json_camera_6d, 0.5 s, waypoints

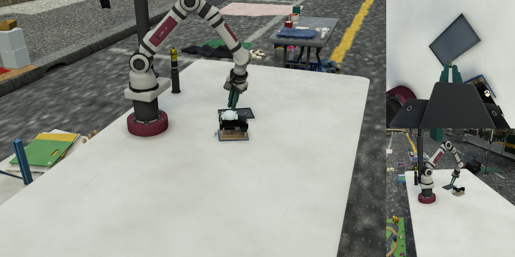R 161 -95 1649, -10 70 71, 75 52 -41, 8. Camera 1535, -4 -88 -47
{"arm": {"position": [0.161, -0.095, 1.649], "rotation": [0.653, -0.488, 0.579, 0.750, 0.519, -0.410], "gripper": 0.008}}

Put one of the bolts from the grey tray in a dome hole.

{"arm": {"position": [0.157, -0.111, 1.582], "rotation": [0.956, 0.096, 0.277, 0.047, 0.882, -0.468], "gripper": 0.000}}
